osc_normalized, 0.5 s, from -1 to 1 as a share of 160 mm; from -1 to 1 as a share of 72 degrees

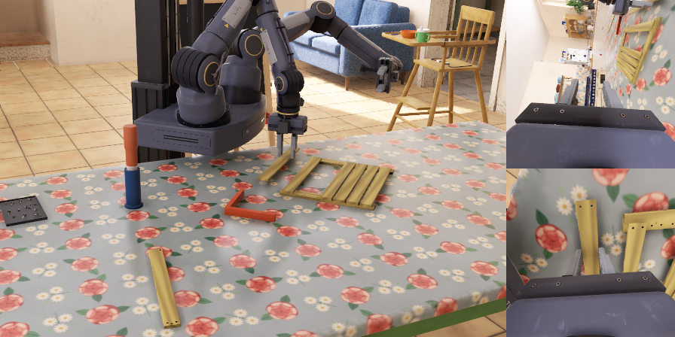R 295 -46 791, 0 1 -100, 100 -3 0, 30. L 521 226 981, 0 -100 0, -1 0 -100, 46. Base. Camera 802 -1833 1446, -30 88 -36, 94 33 2

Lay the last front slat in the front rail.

[0.003, -0.005, 0.139, 0.000, 0.000, 0.000, 0.62, 0.000, 0.000, 0.000, 0.000, 0.000, 0.000, 0.16, 0.000, 0.000, 0.000]
